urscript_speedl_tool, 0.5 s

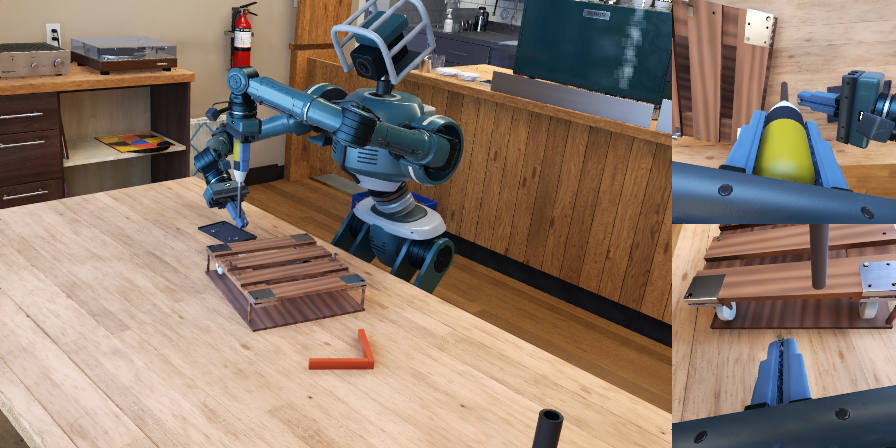R -189 711 1805, 54 59 -60, -74 -1 -67, 2. L -191 536 1753, 1 100 -1, -44 1 90, 35. Base. Camera 803, 3 36 93, 100 -8 0

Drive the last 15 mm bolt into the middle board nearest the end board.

speedl(in_tool([0.000, 0.000, 0.000, 0.00, 0.00, 0.00]), a=5) # right
rq_move(255) # right
speedl(in_tool([-0.039, 0.057, -0.008, 0.00, 0.00, 0.23]), a=5) # left
rq_move(255) # left
set_base([0.000, 0.000, 0.000])
